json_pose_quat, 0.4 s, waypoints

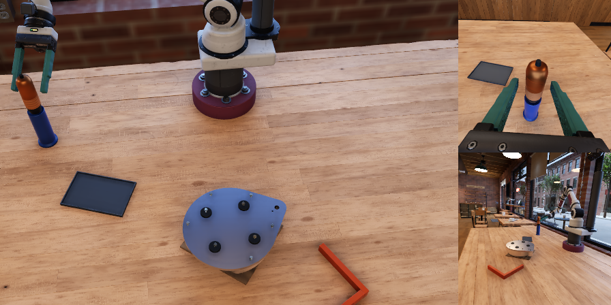R 90 -452 172, 85 -18 -49, -21 -98 0, 56. Camera 985 -111 954, -64 8 -77, 12 99 0
{"arm": {"position": [0.090, -0.452, 0.172], "rotation": [0.054, 0.860, -0.090, 0.500], "gripper": 0.056}}

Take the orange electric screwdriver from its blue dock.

{"arm": {"position": [0.102, -0.454, 0.165], "rotation": [0.055, 0.859, -0.090, 0.500]}}
